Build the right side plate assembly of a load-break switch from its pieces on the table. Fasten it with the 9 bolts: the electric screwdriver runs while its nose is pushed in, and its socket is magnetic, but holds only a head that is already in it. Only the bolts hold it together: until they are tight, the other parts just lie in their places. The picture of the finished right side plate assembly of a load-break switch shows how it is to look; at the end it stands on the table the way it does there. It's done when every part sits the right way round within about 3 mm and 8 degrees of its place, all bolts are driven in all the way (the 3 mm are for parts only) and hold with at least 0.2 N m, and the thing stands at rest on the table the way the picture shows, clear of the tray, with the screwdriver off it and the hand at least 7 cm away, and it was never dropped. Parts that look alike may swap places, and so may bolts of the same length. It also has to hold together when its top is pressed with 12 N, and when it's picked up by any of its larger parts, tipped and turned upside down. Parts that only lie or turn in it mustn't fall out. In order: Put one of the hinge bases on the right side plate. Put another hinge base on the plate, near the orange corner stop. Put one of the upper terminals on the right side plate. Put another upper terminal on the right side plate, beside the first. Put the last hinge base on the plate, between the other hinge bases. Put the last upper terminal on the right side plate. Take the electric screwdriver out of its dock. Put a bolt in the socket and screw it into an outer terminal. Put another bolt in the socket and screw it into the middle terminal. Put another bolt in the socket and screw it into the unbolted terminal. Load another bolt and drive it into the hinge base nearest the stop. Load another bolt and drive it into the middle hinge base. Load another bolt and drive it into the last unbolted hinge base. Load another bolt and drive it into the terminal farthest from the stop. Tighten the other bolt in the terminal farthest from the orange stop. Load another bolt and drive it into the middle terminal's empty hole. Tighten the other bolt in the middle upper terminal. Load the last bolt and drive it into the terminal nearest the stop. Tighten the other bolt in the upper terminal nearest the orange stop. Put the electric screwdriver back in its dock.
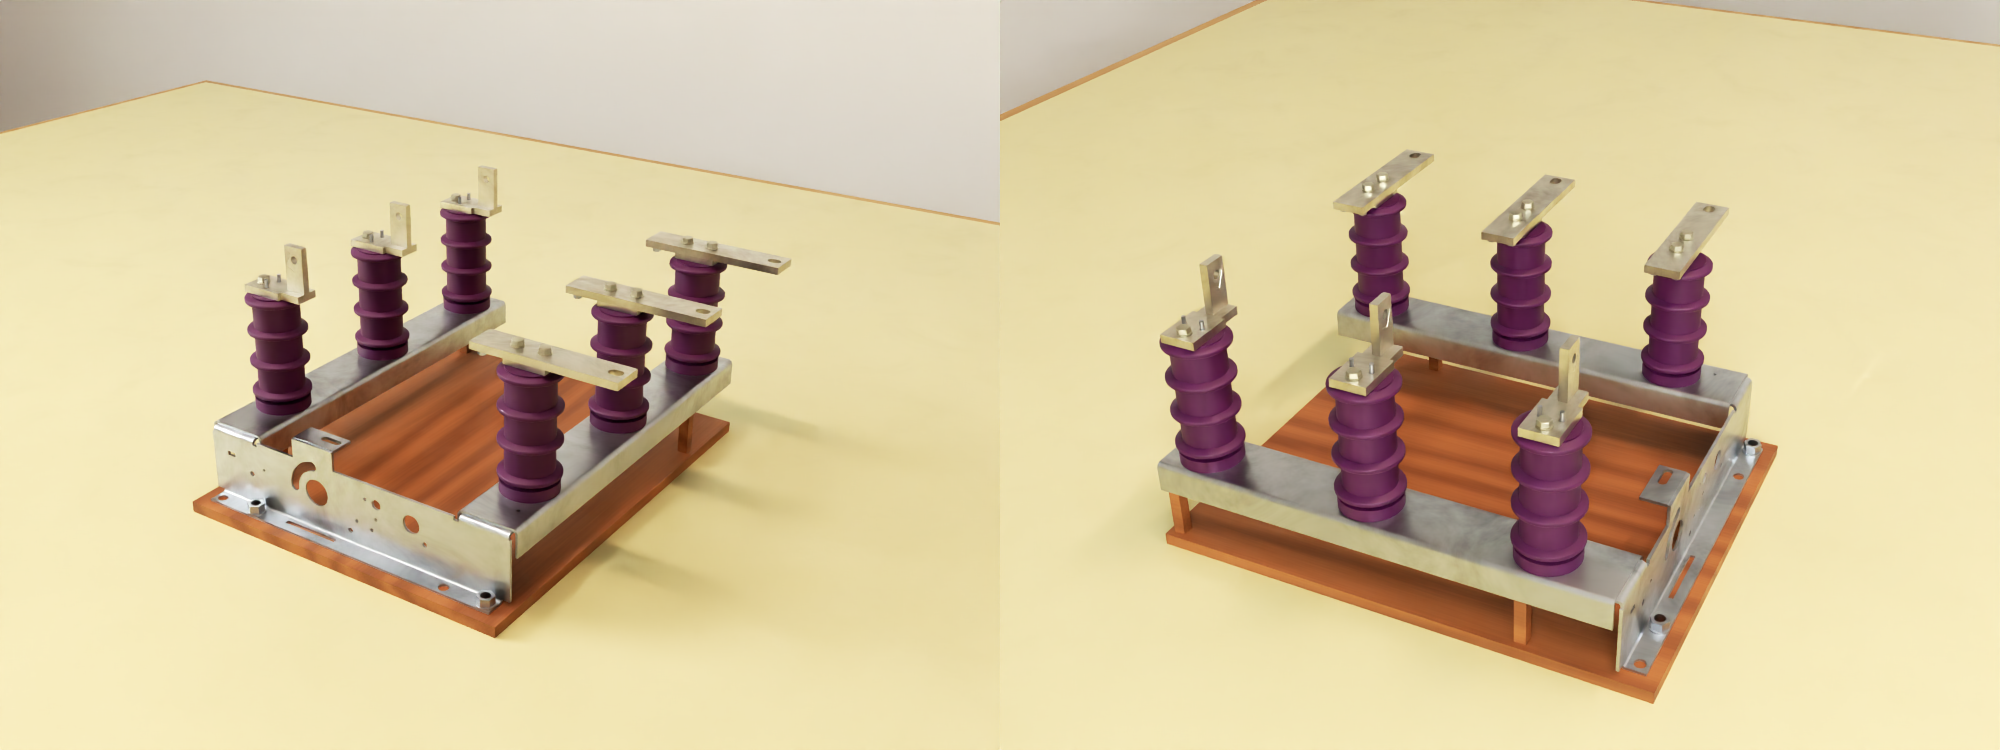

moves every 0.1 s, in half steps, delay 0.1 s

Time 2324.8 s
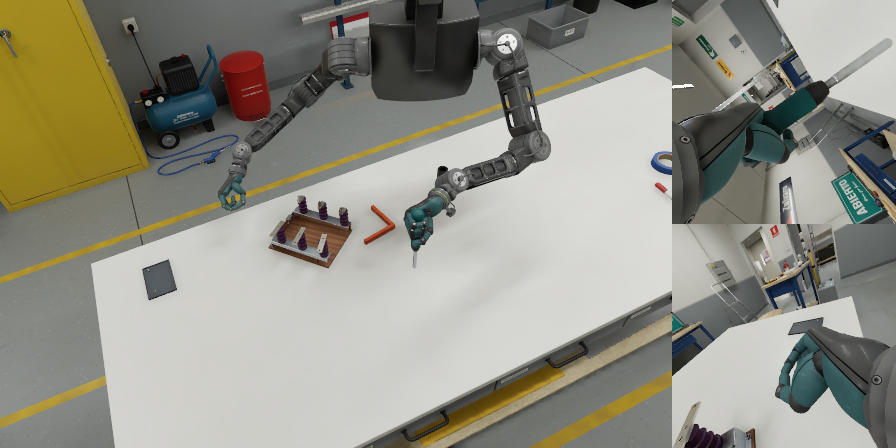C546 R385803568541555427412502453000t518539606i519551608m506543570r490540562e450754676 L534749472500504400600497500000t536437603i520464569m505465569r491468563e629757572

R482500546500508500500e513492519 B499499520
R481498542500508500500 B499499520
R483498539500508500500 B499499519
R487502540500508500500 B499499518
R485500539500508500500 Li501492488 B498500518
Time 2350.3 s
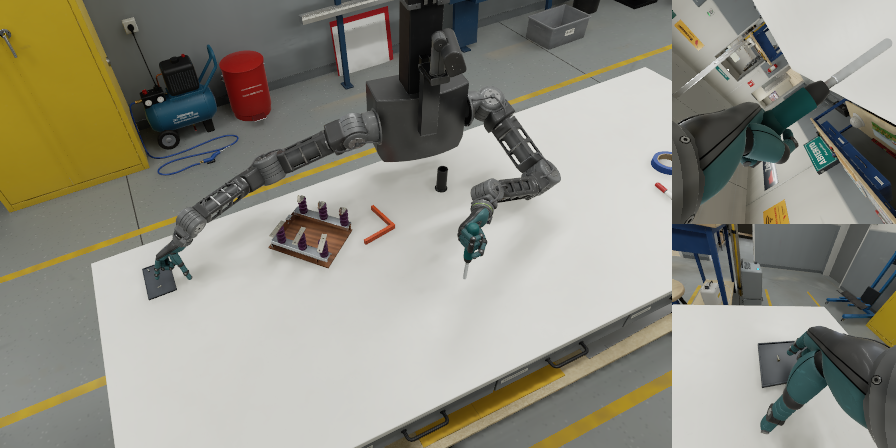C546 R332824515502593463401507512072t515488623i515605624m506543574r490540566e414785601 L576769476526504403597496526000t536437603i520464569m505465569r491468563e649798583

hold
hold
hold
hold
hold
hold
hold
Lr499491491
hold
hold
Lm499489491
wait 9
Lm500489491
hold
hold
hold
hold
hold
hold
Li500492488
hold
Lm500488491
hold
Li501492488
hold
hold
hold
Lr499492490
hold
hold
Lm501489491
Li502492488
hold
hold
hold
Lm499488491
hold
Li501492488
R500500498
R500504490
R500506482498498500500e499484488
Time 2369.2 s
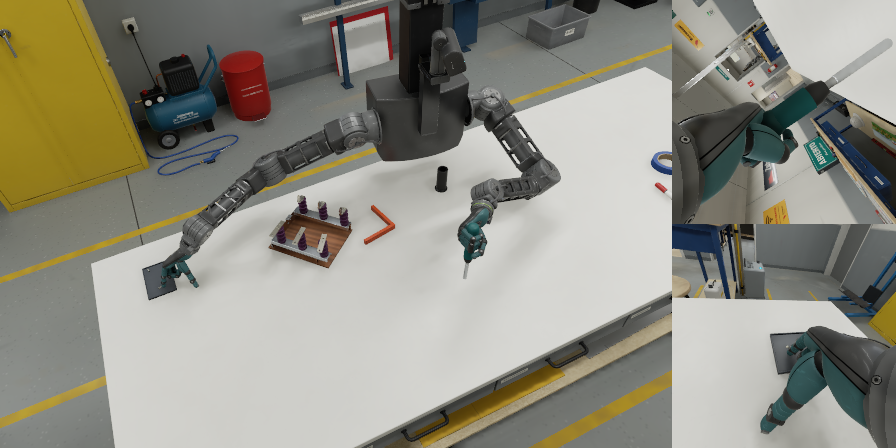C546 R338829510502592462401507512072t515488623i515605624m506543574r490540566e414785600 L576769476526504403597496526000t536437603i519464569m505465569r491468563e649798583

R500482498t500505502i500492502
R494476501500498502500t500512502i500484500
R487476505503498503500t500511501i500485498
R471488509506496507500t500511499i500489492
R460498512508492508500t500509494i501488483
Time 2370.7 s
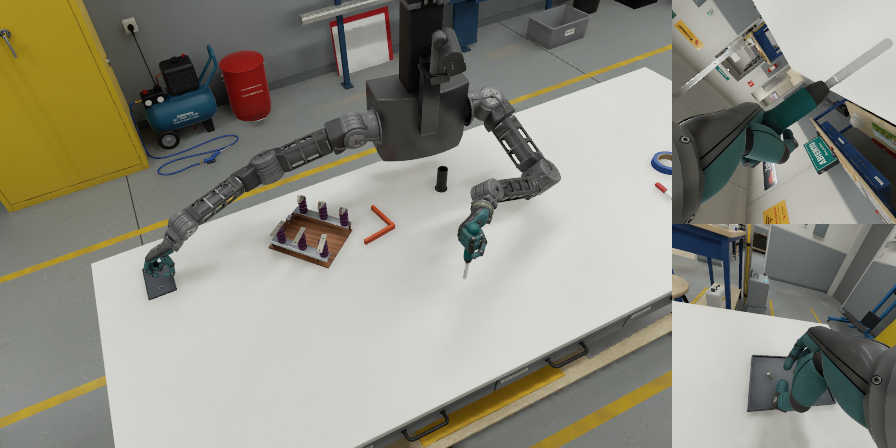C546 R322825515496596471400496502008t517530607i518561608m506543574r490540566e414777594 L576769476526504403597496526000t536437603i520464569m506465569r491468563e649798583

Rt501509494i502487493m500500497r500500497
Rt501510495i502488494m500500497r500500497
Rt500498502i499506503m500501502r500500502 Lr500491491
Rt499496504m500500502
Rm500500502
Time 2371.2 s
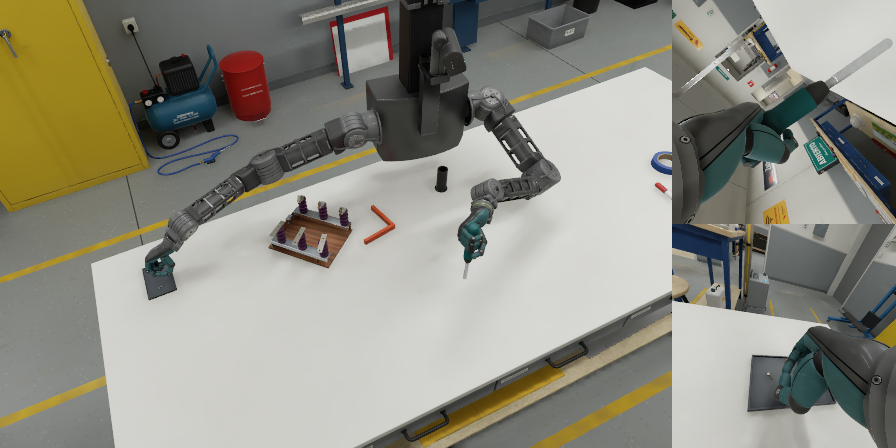C546 R323825515496596471400496502000t518538603i520552603m506543571r490540564e414777594 L576769476526504403597496526000t536437603i520464569m506465569r491468563e649798583

Rm500500501
hold
hold
hold
hold
hold
hold
hold
hold
Lr499492491
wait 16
Li500492488
hold
hold
hold
Lr499492490
Li501492488
hold
hold
hold
hold
hold
hold
Li502492488
hold
hold
hold
Lm499488491r500491491
hold
hold
hold
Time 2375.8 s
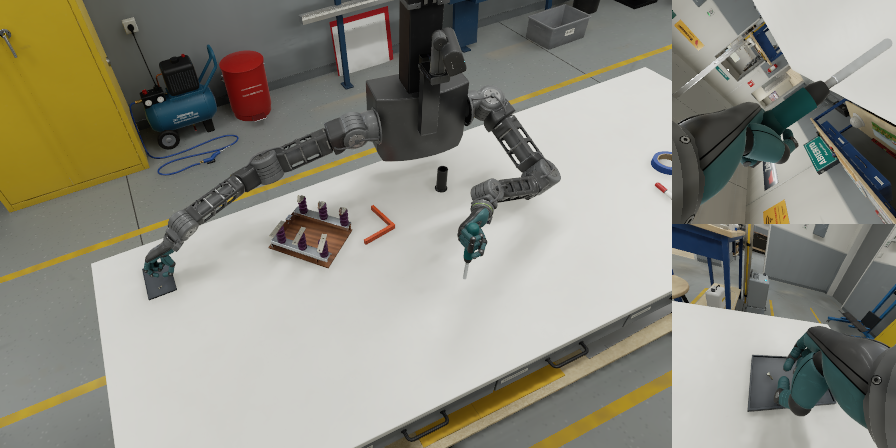C546 R323825515496596471400496502003t517534606i518560607m506543574r490540566e414777594 L576769476526504403597496526000t536437603i520464569m505465569r491468563e649798583

hold
hold
hold
Li501492487
Lm500489491
hold
hold
hold
hold
hold
hold
Lr499492490
hold
hold
hold
hold
hold
hold
hold
Lm500489491
hold
Lr499491491
hold
Li501492488
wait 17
Lr500491491
hold
hold
Lm501488491
hold
hold
hold
hold
Lm499489491
hold
hold
Lr499492490
hold
hold
hold
hold
hold
hold
hold
hold
hold
hold
hold
Li501492487
hold
hold
hold
hold
hold
Lr499491491
R500500498
R499504496e499492496
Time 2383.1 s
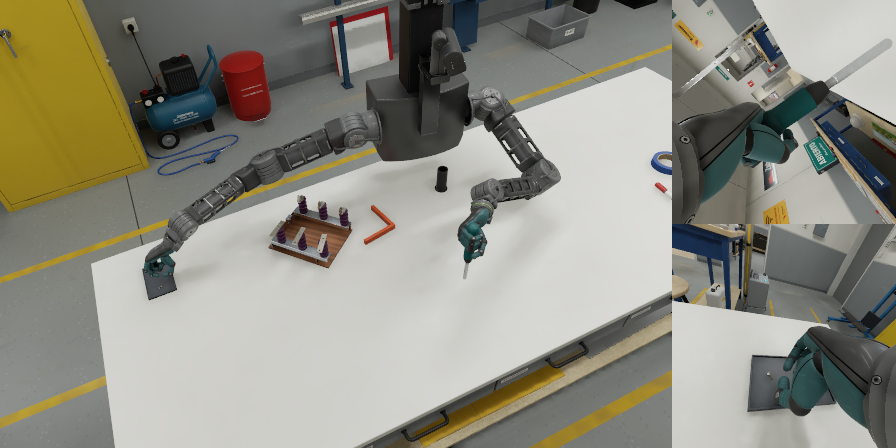C546 R323825515496596471400496502003t517534606i518560607m506543574r490540566e414777594 L576769476526504403597496526000t536437603i520464569m505465569r491468563e649798583

R496508493499502502500
R494514491499504502500
R491520488499504502500
R490524486497504503500
R492526483497504505500
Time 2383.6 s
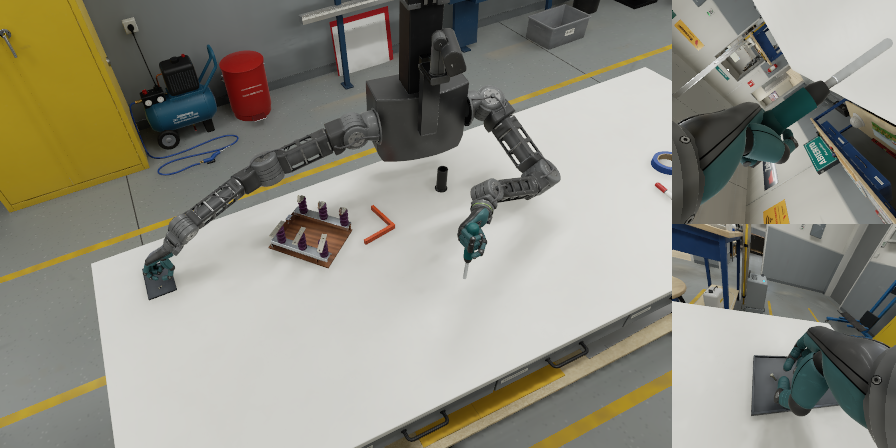C546 R321828513494595470400495504003t517534606i518560607m506543574r490540566e415777590 L576769476526504403597496526000t536437603i520464569m505465569r491468563e649798583

R495524489
R498518492
R497512497
R500508498
hold
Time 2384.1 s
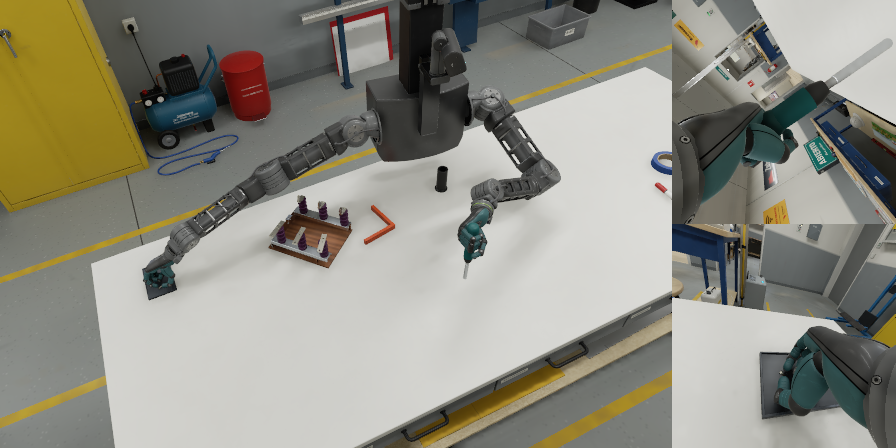C546 R320833510491595469400493505003t517534606i518560607m506543574r490540566e419780583 L576769476526504403597496526000t536437603i520464569m505465569r491468563e649798583

R500504500500502500500
hold
Rt500500501
hold
hold
Rt501499502
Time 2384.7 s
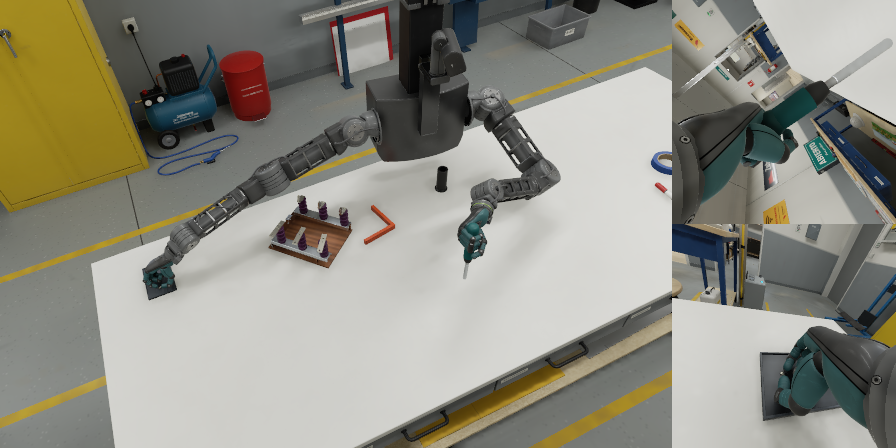C546 R320834510491595469400493506002t518534606i518560607m506543574r490540566e419780582 L575769476526504403597496526000t536437603i520464569m505465569r491468563e649798583

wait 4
Rt500498501
hold
hold
Rt499498502
hold
R502506500
Rt499504501i500496501
Rt500504500
Ri500495500
R502506501t500502500i501494499 Li501492488
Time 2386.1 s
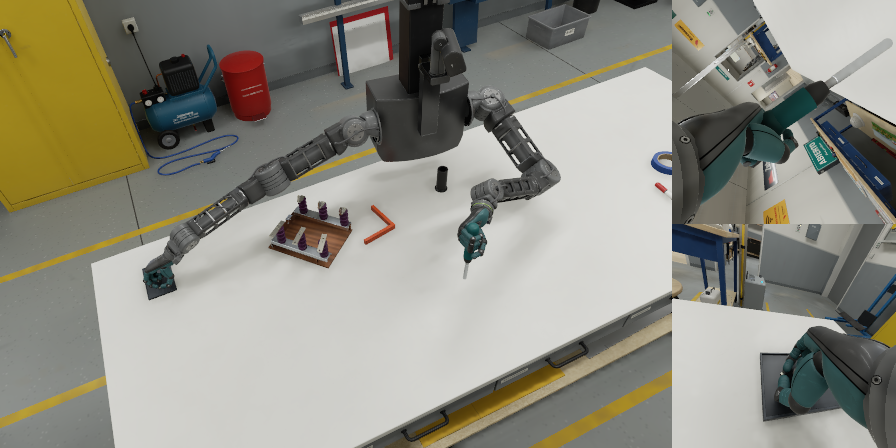C546 R320833510491595469400493506000t518537606i518558608m506543574r490540566e419780582 L576769476526504403597496526000t536437603i520464569m505465569r491468563e649798583

hold
Rt500496501i500499500
Rt500500499i501497498m500500499r500500498 Lr500492490
Rt500501499m500500497r500500497
Rr500500497
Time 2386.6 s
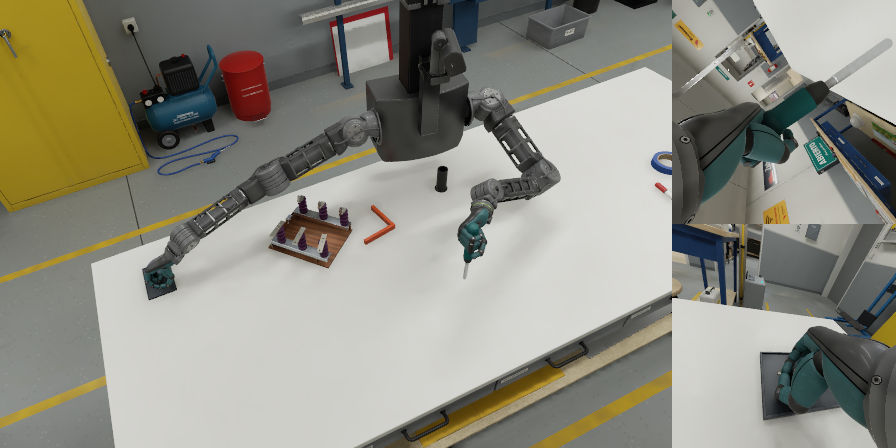C546 R320834510491595469400493506000t518538605i519553608m506543574r490540566e419780582 L575769476526504403597496526000t536437603i520464569m505465569r491468563e649798583

R500504500m500500497r500500497
Ri500498500m500500497r500500497
R502506501m500500497r500500497
Rm500500497r500501498
Rr500501498
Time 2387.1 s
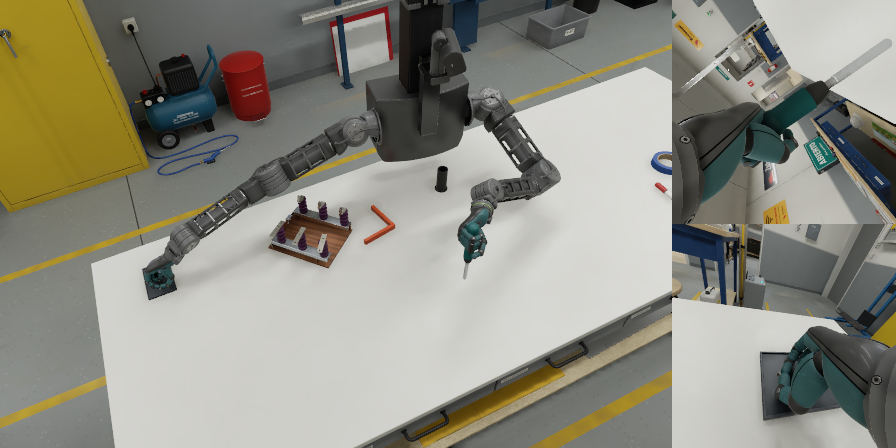C546 R320834510491595469400493506000t518538605i520552607m507544569r490541561e419780582 L575769476526504403597496526000t536437603i520464569m505465569r491468563e649798583

hold
hold
Ri500497498
hold
Lr499491491
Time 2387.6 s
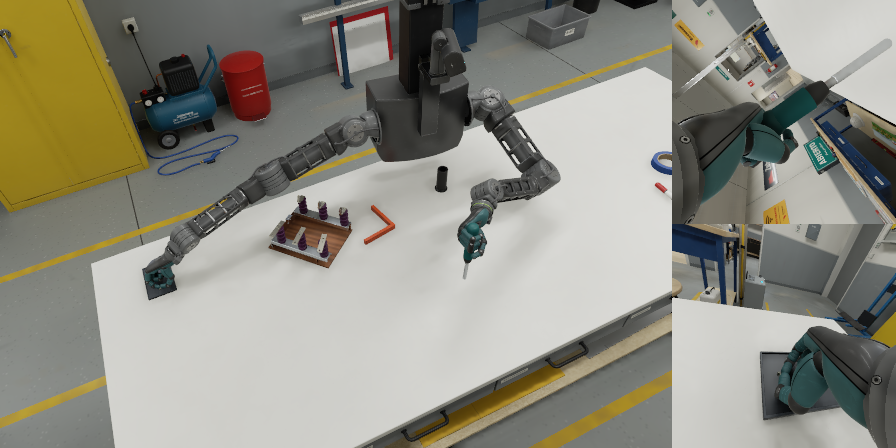C546 R320834510491595469400493506000t519538605i519552607m507544567r490542559e419780582 L575769476526504403597496526000t536437603i520464569m505465569r491468563e649798583

Rm500501499e507514494
hold
R502506500
R502506500500500500500
hold
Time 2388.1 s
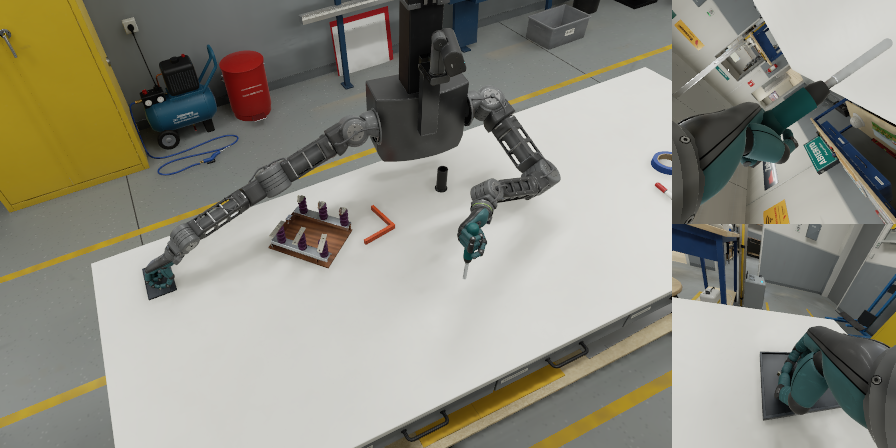C546 R320834510491595469400493506000t518538605i519551607m507544566r490542559e420781581 L575769476526504403597496526000t536437603i520464569m505465569r491468563e649798583

hold
R502504500
R502500500
R504496499t499502500
R502492500
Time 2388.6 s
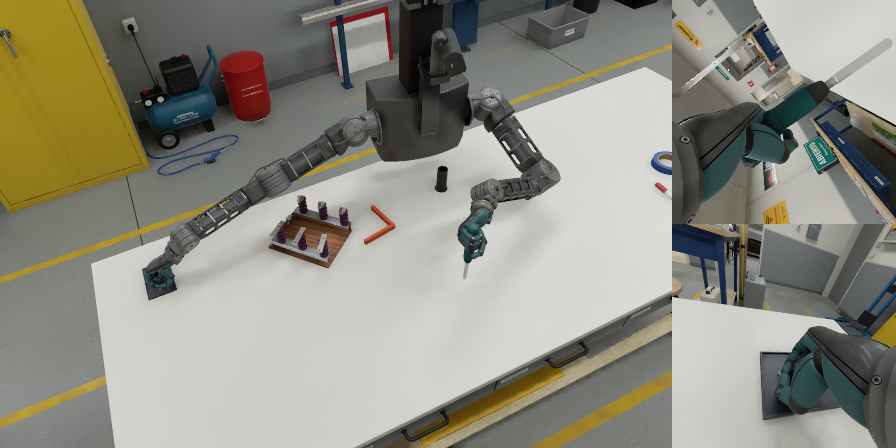C546 R320834510491595469400493506000t518538605i519551607m507544566r490542559e420781581 L575769476526504403597496526000t536437603i520464569m505465569r491468563e649798583

R500484500
R500478500
R498476500
R500478500
R501484498
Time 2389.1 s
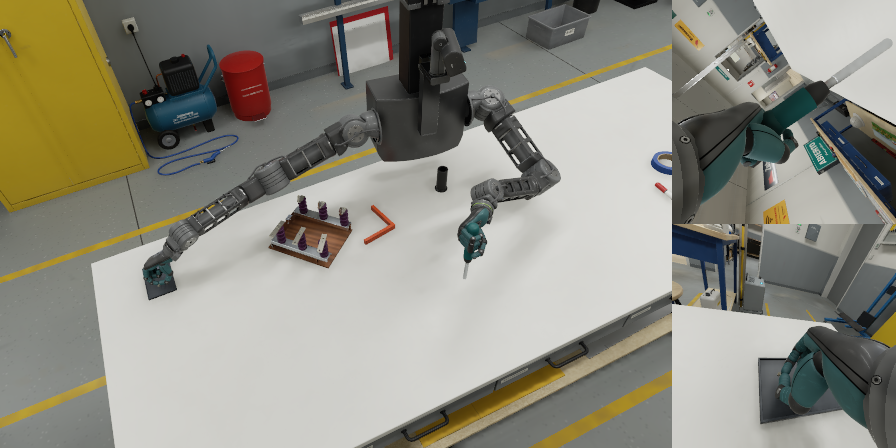C546 R320829510491595469400493506000t518538606i519551607m507544566r490542559e418781584 L576769476526504403597496526000t536437603i520464569m505465569r491468563e649798583

R500490498
hold
hold
Li502492487
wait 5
Ri500498499
hold
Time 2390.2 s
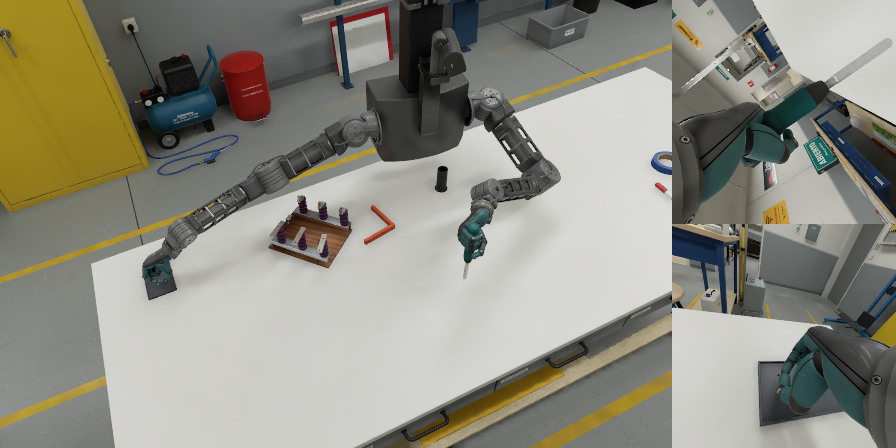C546 R320827510491595469400493506000t518538606i519551607m507544566r490542559e418780584 L576769476526504403597496526000t536437603i520464569m505465569r491468563e649798583

hold
Rt501503499 Li501492488
hold
hold
hold
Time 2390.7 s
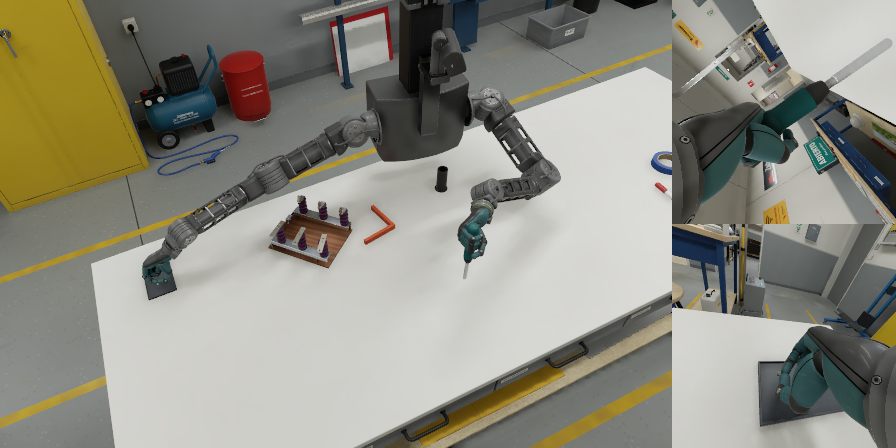C546 R320827510491595469400493506000t518539606i519552608m507544566r490542559e418780584 L576769476526504403597496526000t536437603i520464569m505465569r491468563e649798583

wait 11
Lr499492490
hold
hold
Li501492487
hold
hold
hold
R502498500
R502494500 L500494500
R500486500e500486502 L500484500e500484500
R498476500e501472498 L500474500
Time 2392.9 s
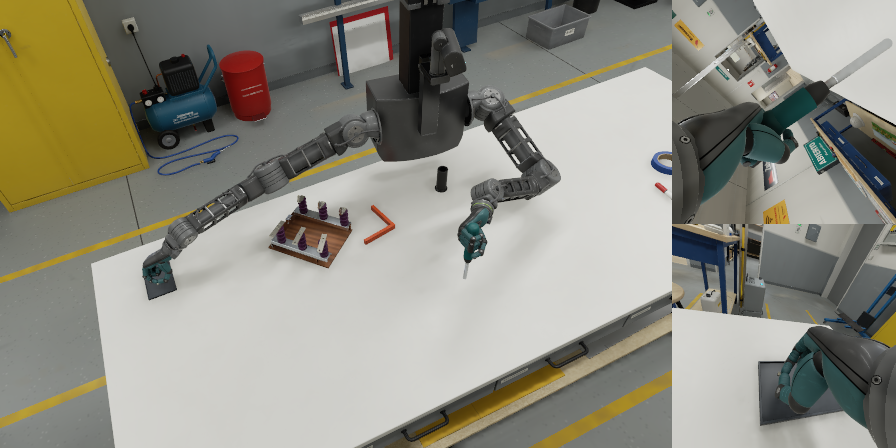C546 R320827510491595469400493506000t518539606i519552608m507544566r490542559e418780585 L576769476526504403597496526000t536437603i520464569m505465569r491468563e649798583

R500466498e502464500 L500466498e500464502
R500460498e500460500 L500460498e500458500
R500452500e500452500 L500450500e500450500
R500446500e500444500 L500444500e500444500
R500440500e500438500 L500438500r500491491e500436502
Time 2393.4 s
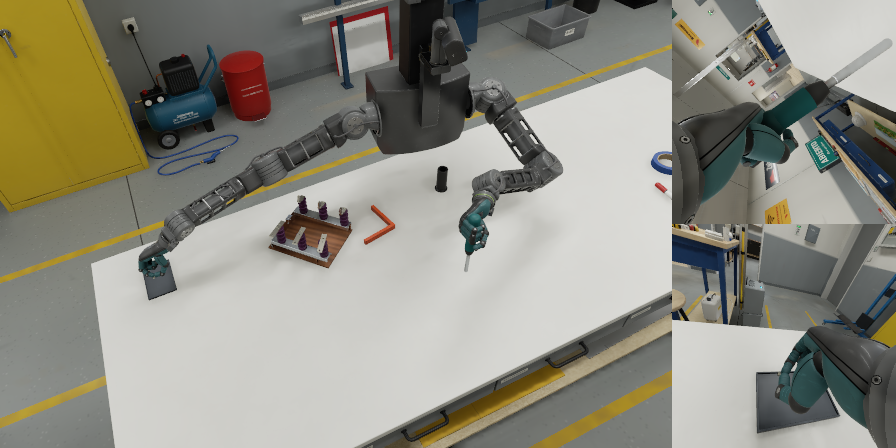C546 R320817510491595469400493506000t518539606i519552608m507544566r490542559e418770584 L576759476526504403597496526000t536437603i520464569m505465569r491468563e649788583

R500434500e502432500 L500434498e499430504
R502430500e504426499 L500430498m501489491e498424507
R502426500e508424498 L502426500e496420509
R500424502e509422496 L500424500e493418514
R502426501e513420495 L500424500m500489491e490416517
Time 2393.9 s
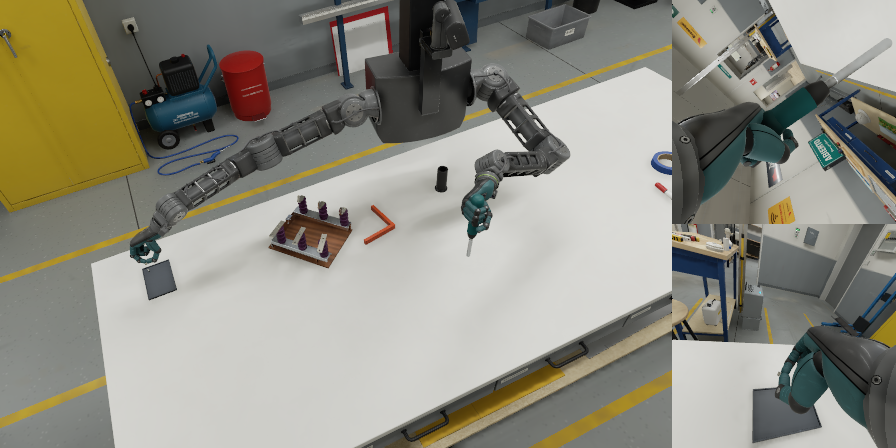C546 R320798510491595470400493506000t518539606i519552608m507544566r490542559e416752585 L576741476526504403597496526000t536437603i520464569m506465569r491468563e650771581

R502426501e515420494 L500426498e487416522
R502428501e517424492 L500428498e486416526
R503432503e518428491 L500430500m499489491e484418529
R503438503e520434491 L500438500e481424533
R503444503e522440490 L500444500r499491491e480430534
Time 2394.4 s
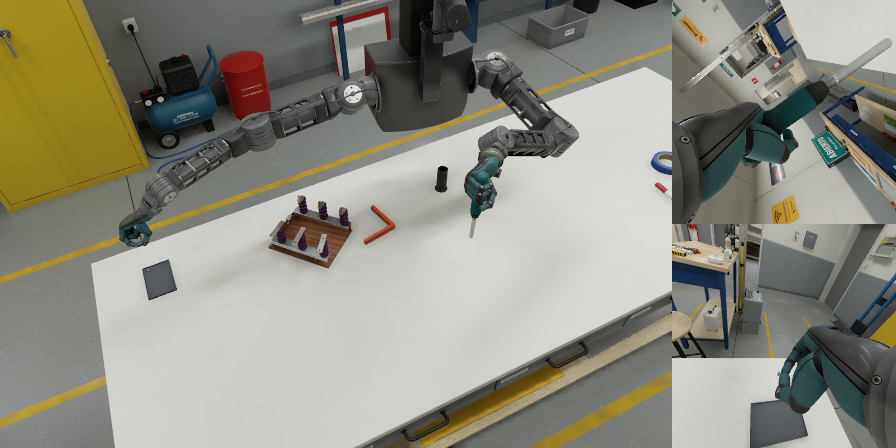C546 R320778509492595470400493506000t518539606i519552608m507544566r490542559e415732586 L576721476526504403597496526000t536437603i520464569m506465569r491468563e651751578

R505452503e522448490 L500450500e478436536
R505460503e522458490 L500456500e478444536
R503468503e522466490 L500466500e478452536
R503478503e522474490 L500474500e478462536
R503486503e522484490 L500484500e480472534
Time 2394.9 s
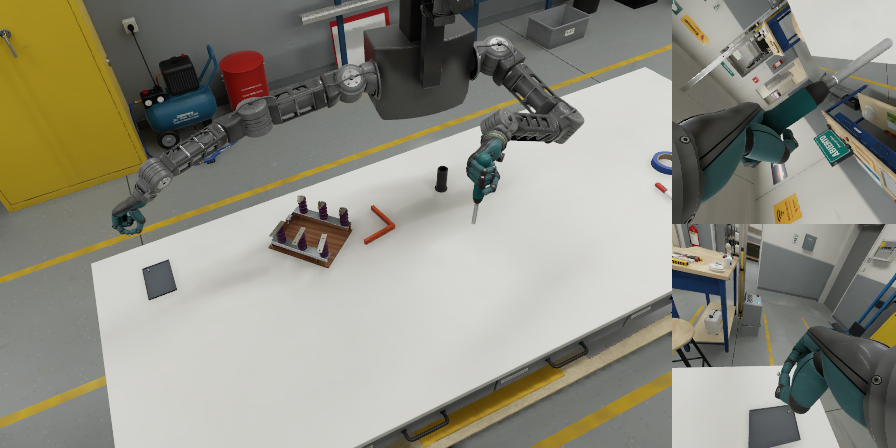C546 R319765510492595470400493506000t518539606i519552608m507544566r490542559e415719586 L576708476526504403597496526000t536437603i520464569m505465569r491468563e652739578

Re520492491 Li501492488e481480531
Re519494493 Le484488529
Re515494494 Le487490522
Re511496495 Le492492516
hold
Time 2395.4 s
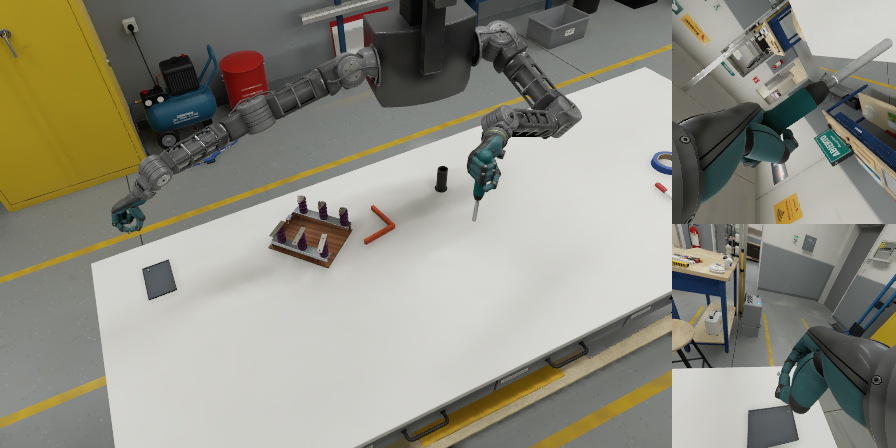C546 R320764510492595469400493506000t518539606i519552608m507544566r490542559e417717585 L576706476526504403597496525000t536437603i520464569m505465569r491468563e650736582

hold
hold
hold
hold
hold
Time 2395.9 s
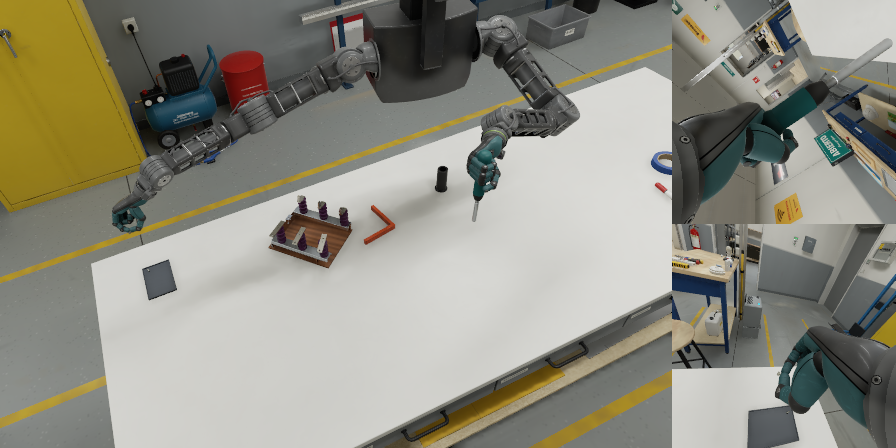C546 R320764510491595469400493506000t518539606i519552608m507544566r490542559e418717584 L576707476526504403597496525000t536437603i520464569m505465569r491468563e649735583

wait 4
Lr499492490
hold
hold
hold
Rt500503498
hold
hold
R502502501
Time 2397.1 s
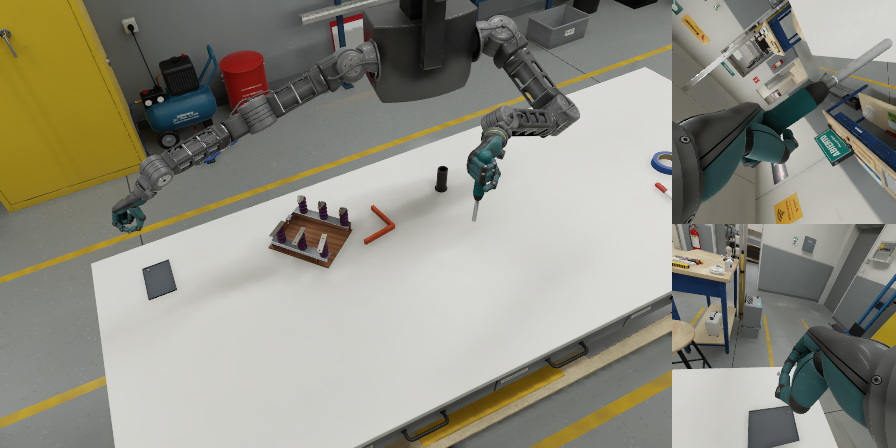C546 R320764510491595469400493506000t518539606i519552608m507544566r490542559e418717584 L576707476526504403597496526000t536437603i520464569m505465569r491468563e649735583

R507504504
R515510509
R520514514e491524546
R525516519
R530520523 Lm500489491
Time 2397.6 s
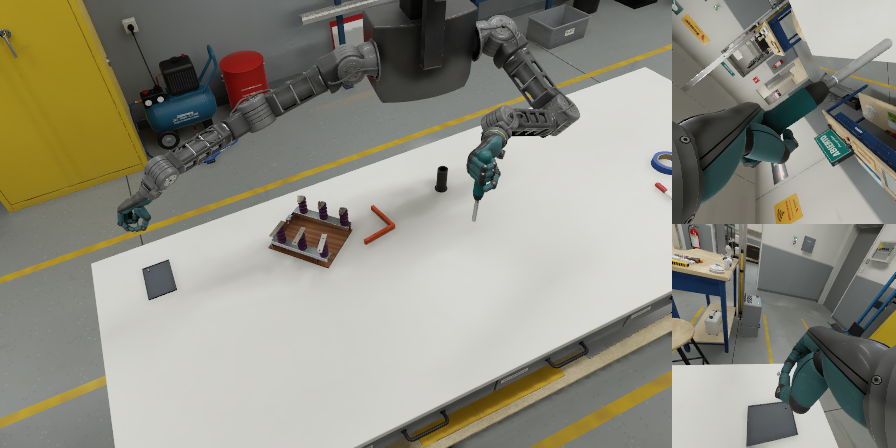C546 R323766513491595469400492506000t518539606i519552608m507544566r490542559e416720591 L576706476526504403597496525000t536437603i520464569m505465569r491468563e649735583

R534524529
R536526530
R538526530 Lr499491491
R538526528
R536526528
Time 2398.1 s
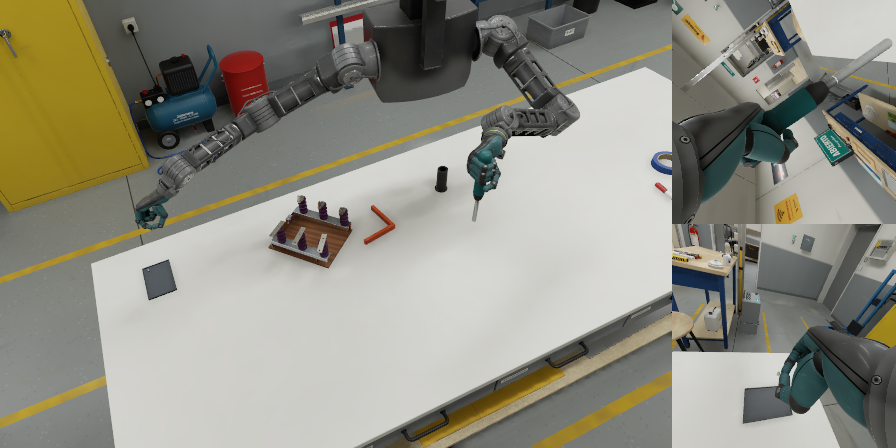C546 R333773521491595469401492507000t518539606i519552608m507544566r490542559e416731607 L576707476526504403597496525000t536437603i520464569m505465569r491468563e649735583

R536526528
R538526528
R538524528
R536524528
R536526530
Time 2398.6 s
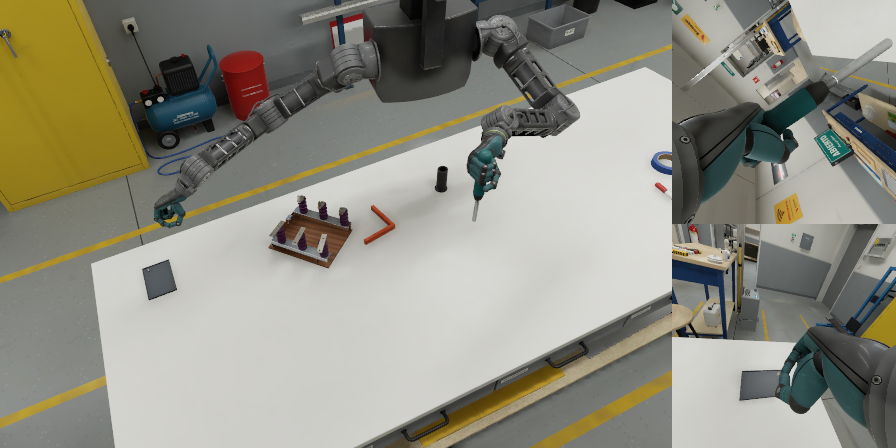C546 R343780529491595469401492507000t518539606i519552608m507544566r490542559e421741619 L576706476526504403597496526000t536437603i520464569m505465569r491468563e649735583

R536526530
R538526528
R538526528
R538526528e520516538 Lr500491491
R536524528
